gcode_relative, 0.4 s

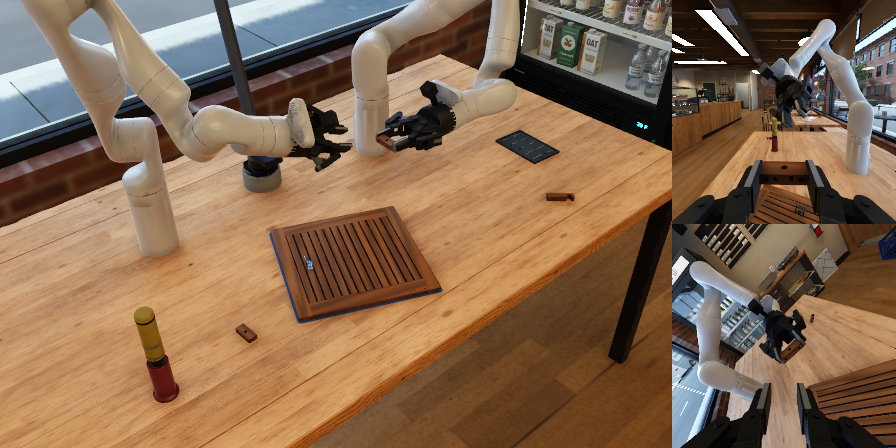R 393 -39 1080, -4 91 -40, 71 -26 -66, 27. L 411 89 1036, 0 -100 0, -100 0 0, 45. Camera 1337 -752 1770, -64 47 -61, 62 79 -4

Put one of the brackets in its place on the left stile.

T1 G91 G1 X6.4 Y15.0 Z-9.0 A6.4 B13.2 C-4.5 S27.3
T2 G91 G1 X0.0 Y0.0 Z0.0 A0.0 B0.0 C0.0 S34.8
